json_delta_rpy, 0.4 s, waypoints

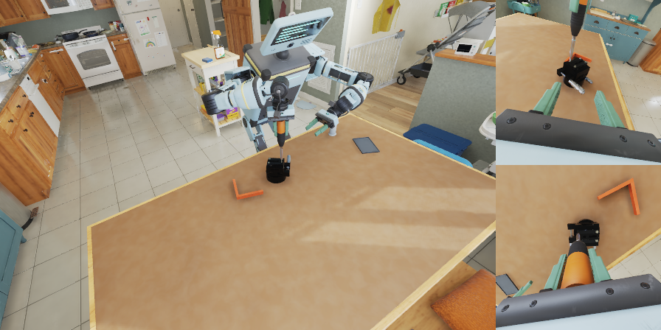R 512 -290 1039, 1 0 -100, -50 -86 0, 36. L 480 -76 952, -1 -93 -38, -100 1 0, 60. Base. Camera 1274 -815 1617, -71 32 -63, 48 87 -11

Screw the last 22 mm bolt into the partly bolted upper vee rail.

{"right": {"position": {"x": 0.0, "y": -1.4, "z": -0.1}, "grip": 0.00}, "left": {"position": {"x": 0.1, "y": -0.2, "z": -0.2}, "rotation": {"roll": 0.0, "pitch": 0.1, "yaw": -0.1}}, "base": {"forward": 0.0, "left": 0.1, "turn_left": 0.0}}
